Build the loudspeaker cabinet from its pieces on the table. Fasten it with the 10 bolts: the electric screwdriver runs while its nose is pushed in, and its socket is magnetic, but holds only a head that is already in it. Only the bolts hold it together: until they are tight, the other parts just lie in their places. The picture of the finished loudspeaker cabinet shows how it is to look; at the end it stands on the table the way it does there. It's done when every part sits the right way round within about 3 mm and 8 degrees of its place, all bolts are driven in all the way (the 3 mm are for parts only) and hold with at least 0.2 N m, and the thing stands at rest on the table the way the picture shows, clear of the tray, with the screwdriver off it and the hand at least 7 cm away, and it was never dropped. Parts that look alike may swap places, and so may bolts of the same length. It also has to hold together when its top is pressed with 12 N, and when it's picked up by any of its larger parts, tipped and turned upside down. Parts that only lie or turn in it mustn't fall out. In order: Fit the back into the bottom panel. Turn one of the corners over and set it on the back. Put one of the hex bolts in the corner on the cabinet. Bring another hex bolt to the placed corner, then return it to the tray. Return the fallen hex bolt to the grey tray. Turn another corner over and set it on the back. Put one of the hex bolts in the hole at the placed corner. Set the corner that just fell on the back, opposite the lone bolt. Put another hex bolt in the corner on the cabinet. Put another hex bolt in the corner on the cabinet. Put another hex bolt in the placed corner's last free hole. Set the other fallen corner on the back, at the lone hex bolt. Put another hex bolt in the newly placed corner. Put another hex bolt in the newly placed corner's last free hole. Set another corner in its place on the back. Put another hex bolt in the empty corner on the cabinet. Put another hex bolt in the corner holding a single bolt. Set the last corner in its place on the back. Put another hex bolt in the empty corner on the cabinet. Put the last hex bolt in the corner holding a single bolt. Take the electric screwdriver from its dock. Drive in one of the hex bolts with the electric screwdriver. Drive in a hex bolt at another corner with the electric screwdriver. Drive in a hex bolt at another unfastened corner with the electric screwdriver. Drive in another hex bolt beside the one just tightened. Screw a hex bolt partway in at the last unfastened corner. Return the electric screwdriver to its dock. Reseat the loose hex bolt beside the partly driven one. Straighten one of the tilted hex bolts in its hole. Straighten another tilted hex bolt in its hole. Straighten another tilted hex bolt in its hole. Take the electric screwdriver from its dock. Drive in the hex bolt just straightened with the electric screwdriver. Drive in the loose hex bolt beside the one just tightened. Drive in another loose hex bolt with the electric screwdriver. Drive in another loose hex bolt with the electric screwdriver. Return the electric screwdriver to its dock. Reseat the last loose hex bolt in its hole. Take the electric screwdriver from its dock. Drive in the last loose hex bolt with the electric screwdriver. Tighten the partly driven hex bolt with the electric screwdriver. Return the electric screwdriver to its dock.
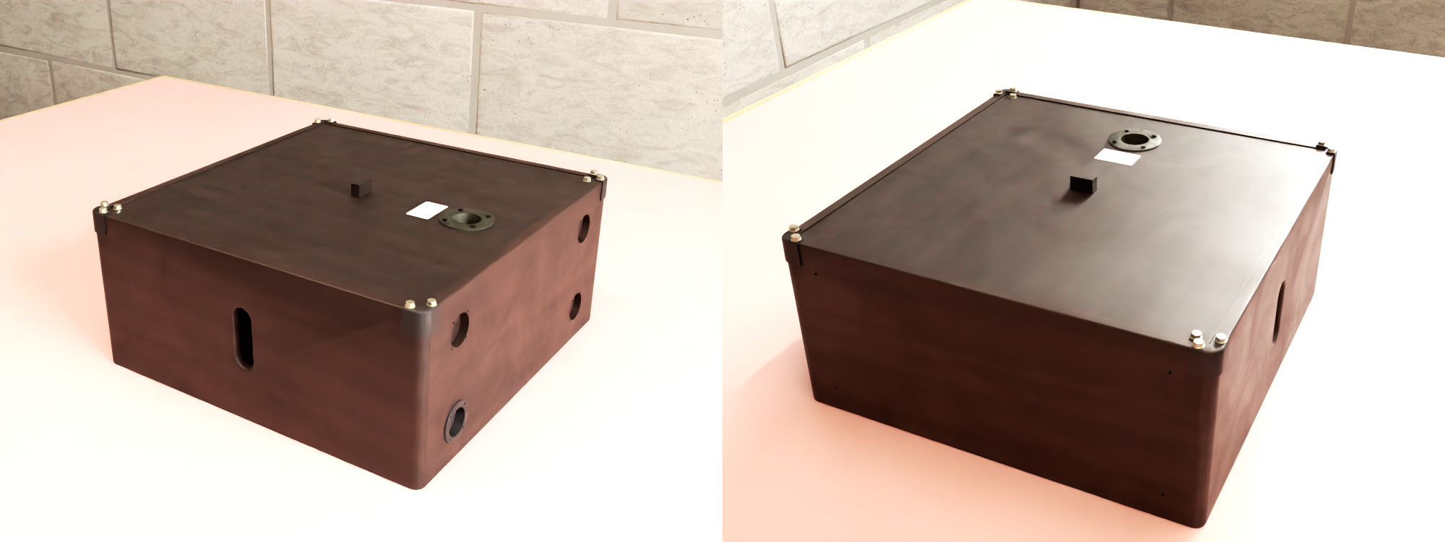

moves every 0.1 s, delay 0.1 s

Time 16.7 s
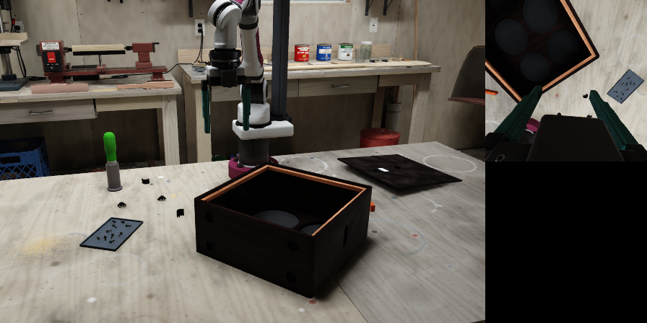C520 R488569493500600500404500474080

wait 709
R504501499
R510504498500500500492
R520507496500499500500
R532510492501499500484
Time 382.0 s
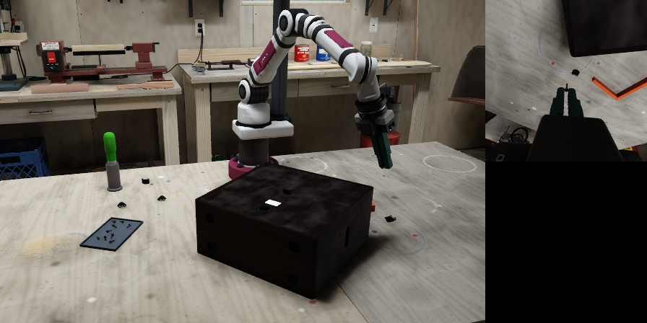C520 R582592497533594512434514574006

R455486477492483506500
R454489476493483506500
R453493477494483506500
R451495478494482507500
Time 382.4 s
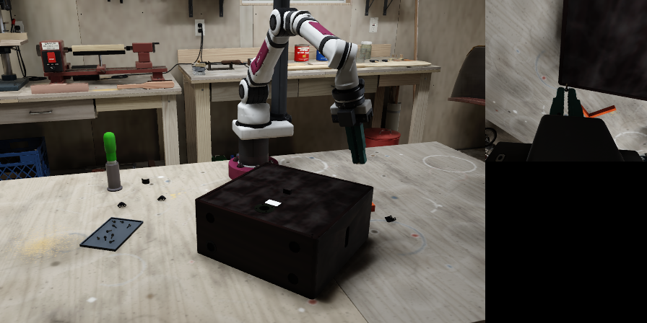C520 R563586487524597508417516553006

R449496480495482507500
R447497483496482507500
R447499485497483507500
R447500487497482508500
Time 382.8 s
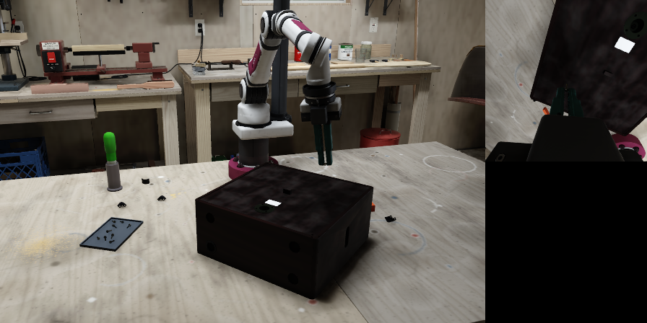C520 R541584479514599506405511529006

R447501489498482508500
R446502493499482508500
R445503495500482508500
R444505496501482508500
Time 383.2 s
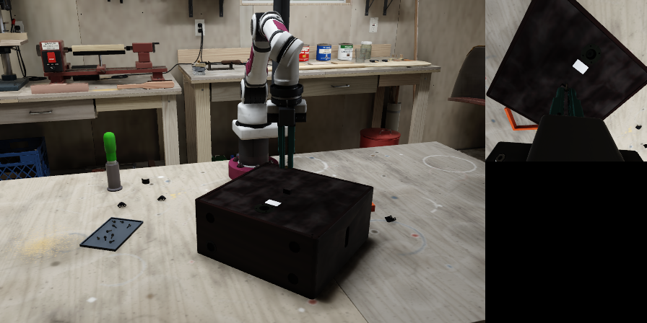C520 R518585475502600506400502502006

R443507496501482508500
R442508497502482507500
R442510500503482507500
R444511504504483508500
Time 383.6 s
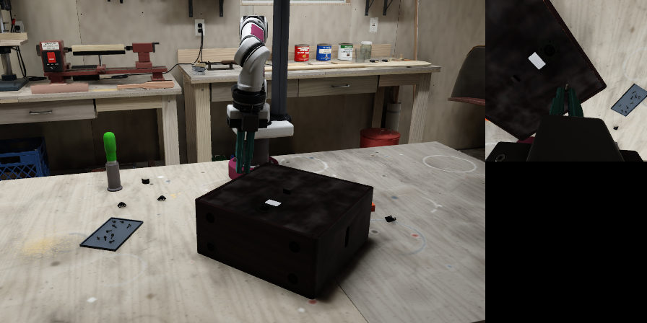C520 R494587474491599507403493476006

R445513507505483508500
R445514508506483507500
R444514509506484506500
R444517511507484506500
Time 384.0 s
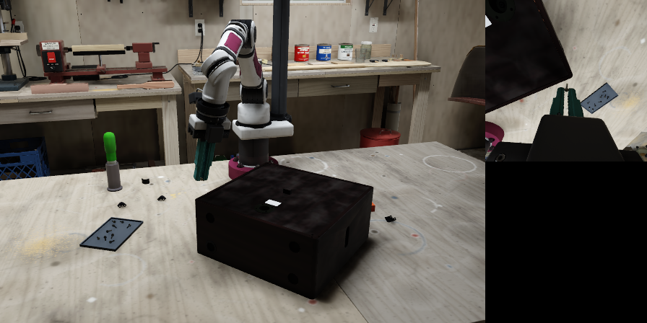C520 R470593477480597511413487452006

R445521514508484506500
R448522516508485506500
R451522517508485506500
R453525518509486505500
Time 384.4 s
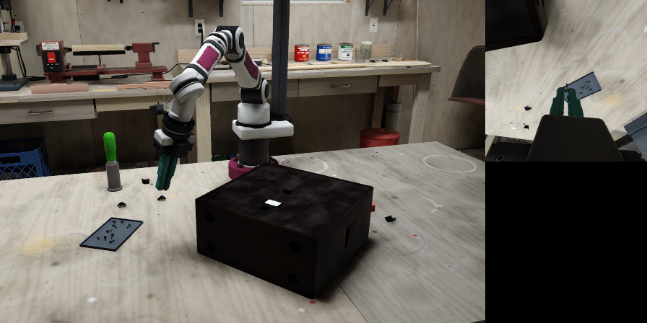C520 R447601483470594516427488433006

R455530518509487504500
R458534518509487504500
R462537517508488503500
R468540515507491503500
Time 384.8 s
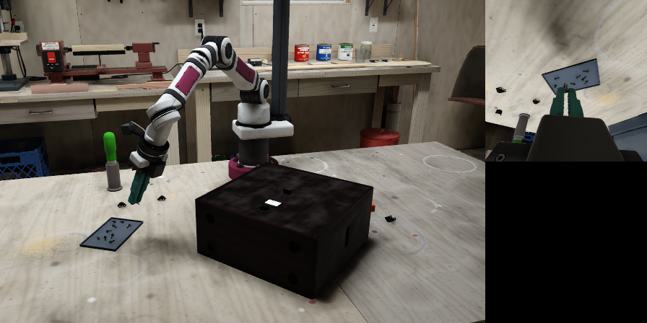C520 R429614491461590522442494419006

R474541513506493502500
R482537510504494501500
R489530506502496501500
R495519502501498501500
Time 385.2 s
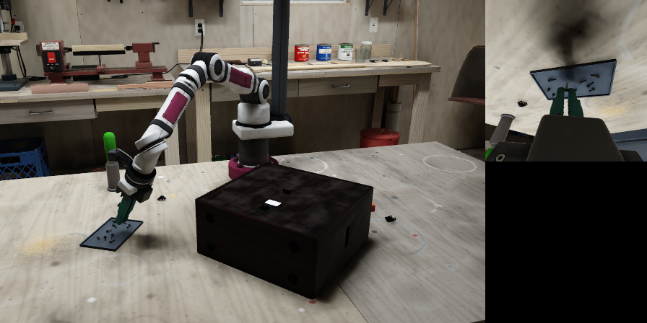C520 R419630496457587525450500414006

R498510501
hold
hold
hold
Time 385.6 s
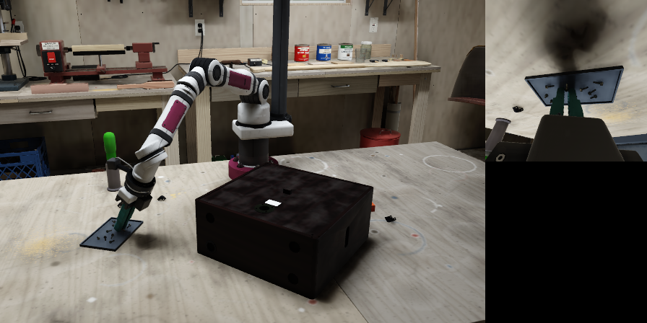C520 R418634496456587525450500413006

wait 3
R500501500
R500502500
R500502500
R500502500
R500502500
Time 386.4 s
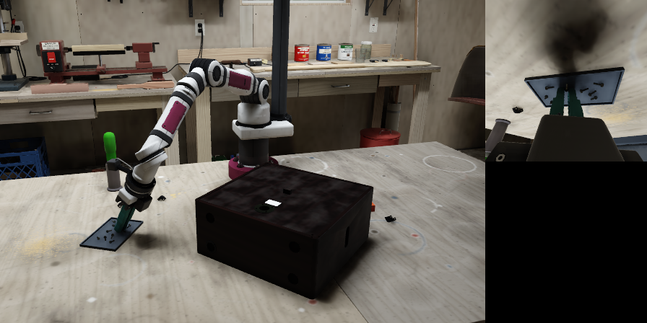C520 R418635496456586525450500413006

R500502500
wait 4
R500500500500500500514
R500500500500500500507
hold
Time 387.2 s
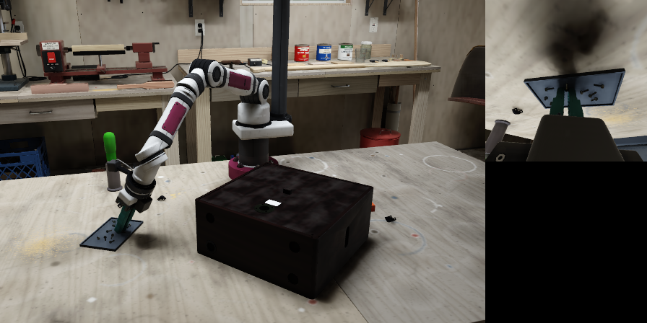C520 R418636496456587525450500413006

hold
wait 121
R500499500500500500504
R500497500
R500494500500500500509
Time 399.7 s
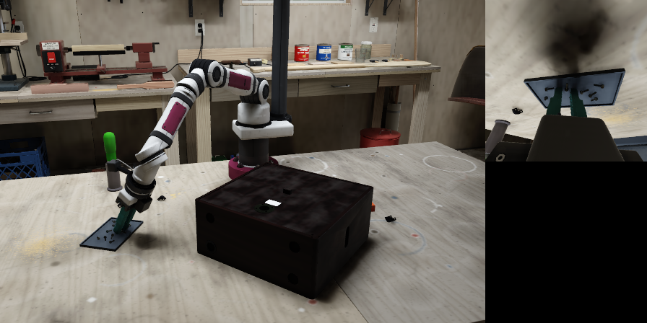C520 R418635496456587525450500413013

R500489500
R500484500
R499479502500501499500
R498474507499502497503
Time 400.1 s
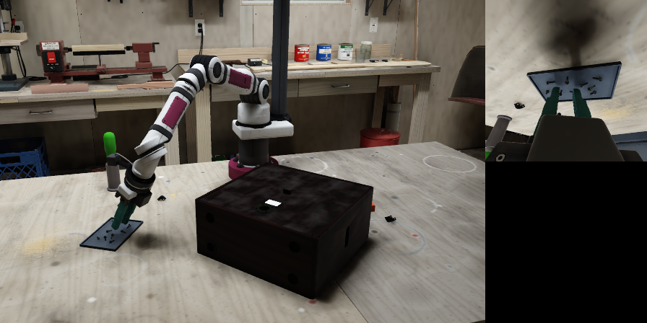C520 R418631496456587525451500413022

R496467515499504495500
R496464523498506493500
R497467531496508491500
R497471537495510488503
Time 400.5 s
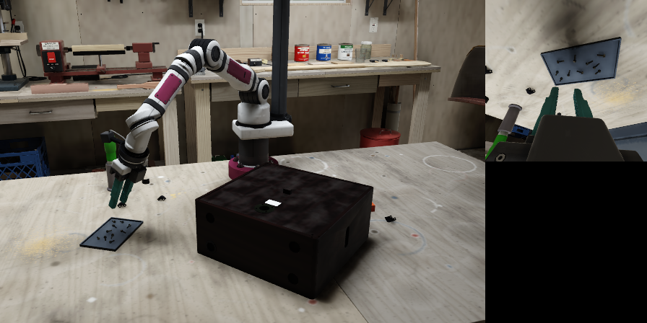C520 R417617502464590525446501416025

R498475542493511486500
R500480545491513486503
R502484546490515486500
R504487546488516485500
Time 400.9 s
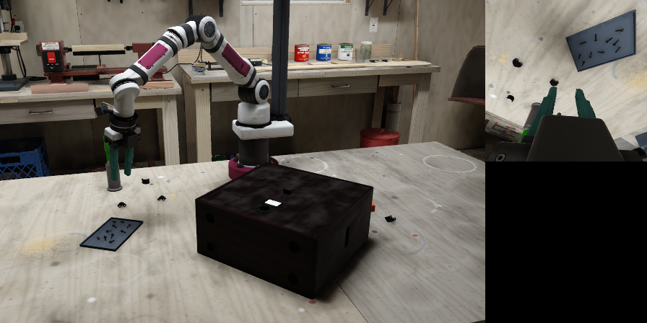C520 R416606519484597517434503425031

R505491548485517486500
R505495549483519487500
R503498547482521488500
R501503545482521490500
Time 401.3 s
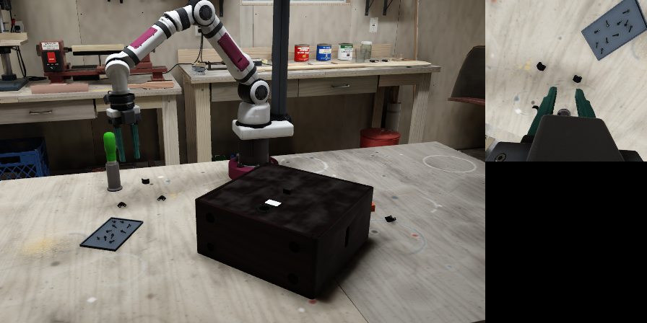C520 R418602539506600496418503443031

R500509545482522493500
R500515543482522495500
R499521540484522496500
R498526536486520498500
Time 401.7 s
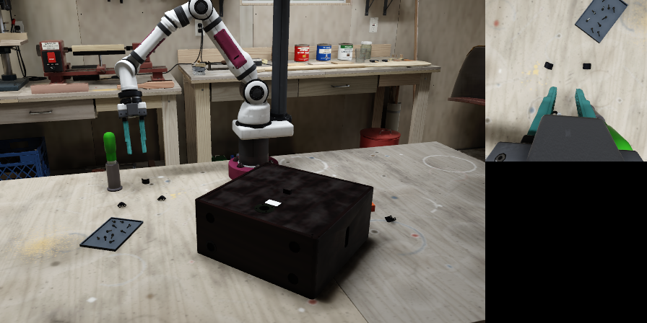C520 R418605558511593464404501472031

R499531532489517499500
R499536528492514500500
R499539522495511500500
R500535517497508500500
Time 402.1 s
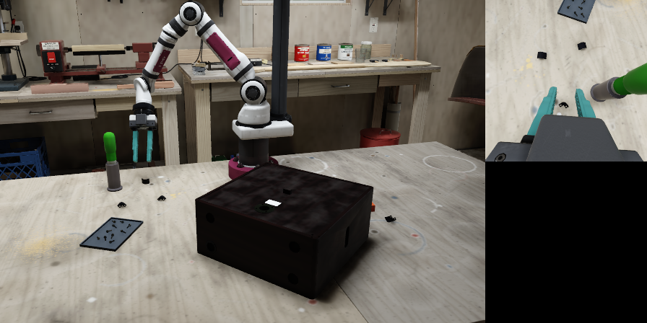C520 R417618572501584446400500498031

R499525511499505500500
R499515506500503500500
hold
R500501501
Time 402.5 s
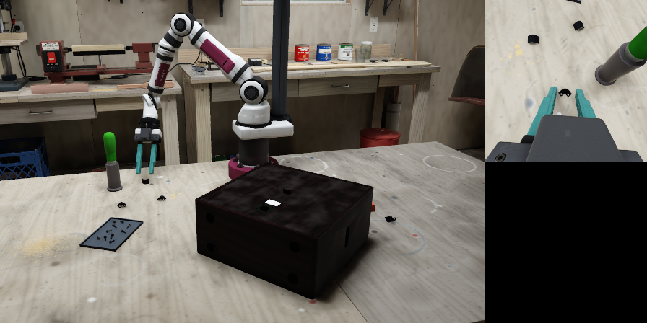C520 R417630577496582443400501507031

hold
hold
hold
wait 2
R500502500
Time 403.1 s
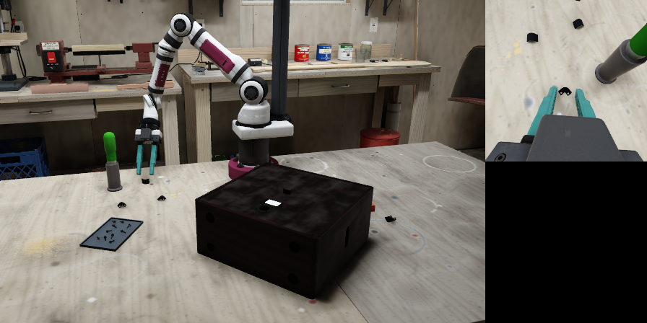C520 R417630577496582443400500507031

R501504500
R501506499
R501509498500501500500
R501509498
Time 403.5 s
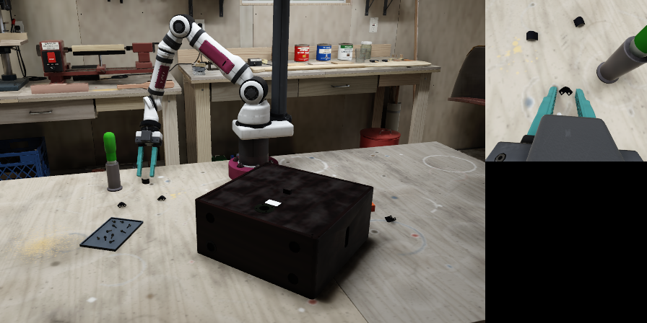C520 R417632577496582443400500507031

R500507498
R500504499
R500502500
R500501501
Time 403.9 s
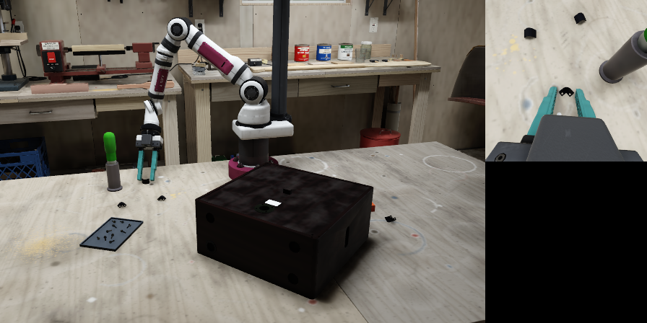C520 R417635576496582443400500508031

hold
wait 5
R500500500500500500469
hold
hold
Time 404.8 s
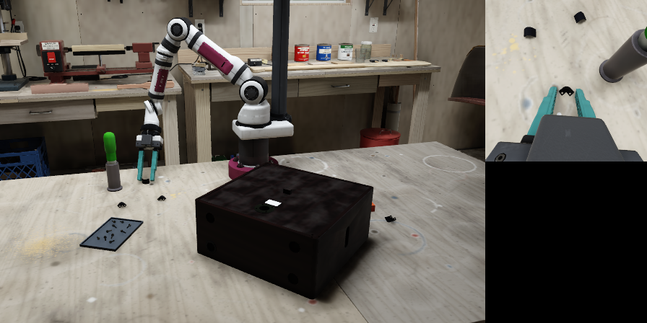C520 R417635577496582443400500508031

hold
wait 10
R500499500
R500496500
R501491500
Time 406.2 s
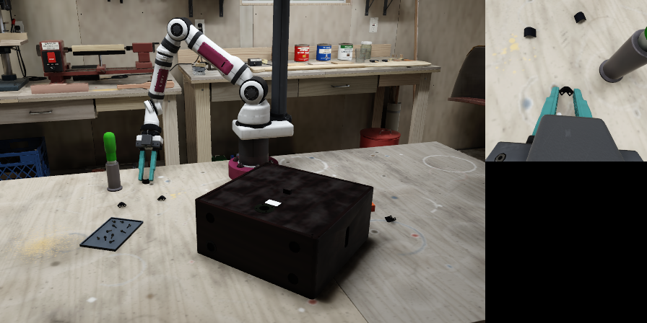C520 R417635577496582443400500508024

R501486500501500500500
R500484500505499501500
R500486499511498502500
R501492499520497503500
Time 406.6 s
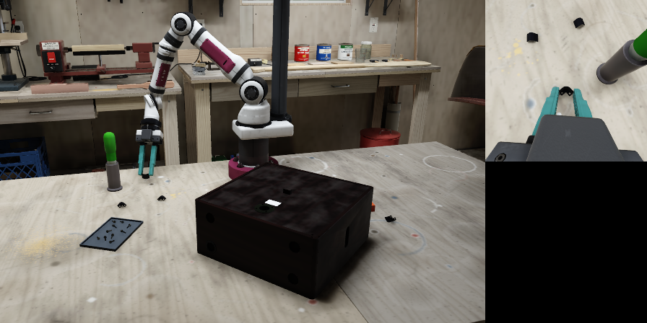C520 R417629577495584446400499508024

R501498500528496503500
R500501500531495503500
R498502500529495504500
R498503500527495504500
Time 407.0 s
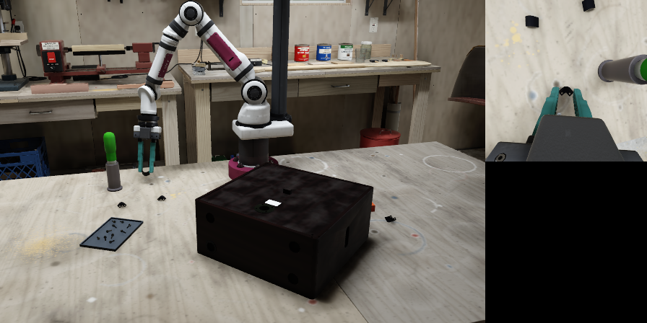C520 R418628577493598480400493500024

R500504500528495503500
R499505501531495503500
R498506502534495504500
R497506502537495504500
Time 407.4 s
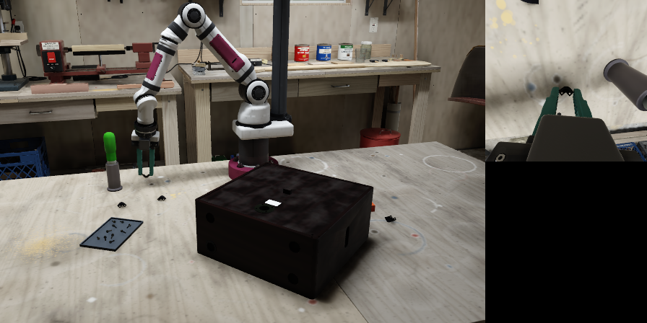C520 R418630577489597521401491488024

R498505501537495503500
R500505500534496502500
R501505500528497502500
R501504500519497501500
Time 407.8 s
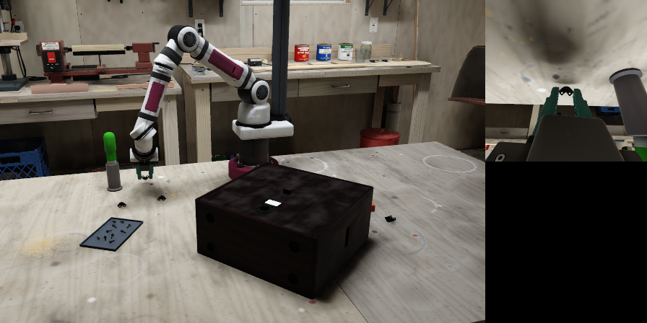C520 R417632577482573566403497477024

R501502500510498500500
R501501500504500500500
hold
R500500501500500500500
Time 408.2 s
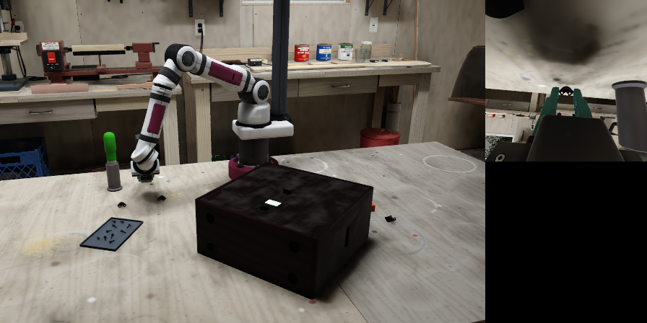C520 R417633577480558579403500475024

hold
hold
hold
R500501500
R500503500
